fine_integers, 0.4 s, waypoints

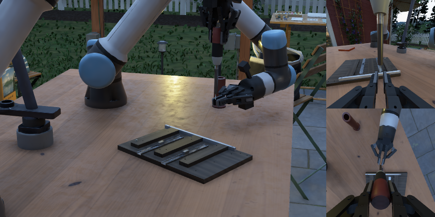R 481 214 1059, 0 0 -100, 87 -50 0, 31. L 495 232 859, -64 -76 -12, -76 65 0, 11. Camera 687 -1263 1324, -23 92 -31, 97 24 0
48138,21420,105944,-27156,-15771,59,3125,49528,23185,85937,7292,-15734,6450,1099

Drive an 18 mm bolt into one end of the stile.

41466,18325,103590,-27154,-15774,59,996,53490,32220,85951,10740,-15655,3704,700
